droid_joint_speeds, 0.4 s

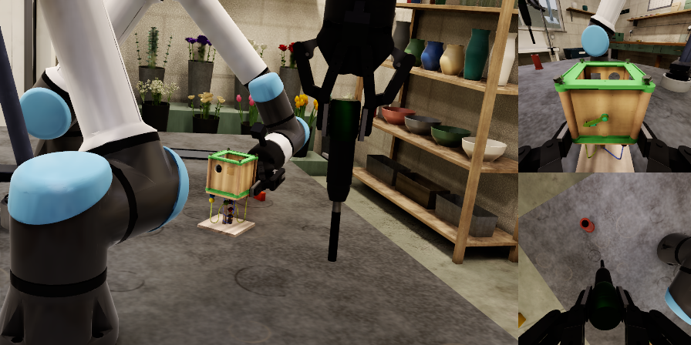R joints -45 -27 113 87 90 -109, 365 -541 328, 0 -1 -100, -90 44 0, 35. L joints 14 33 104 76 32 25, 398 -10 82, -66 -70 -26, -73 69 1, 74. Camera 67 -1169 439, 30 92 -26, 95 -28 10

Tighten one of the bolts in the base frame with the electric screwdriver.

[0.63, -0.17, -0.02, -0.20, 0.02, -0.06, 0.70, 0.00, 0.00, 0.00, 0.00, 0.00, 0.00, 0.24]
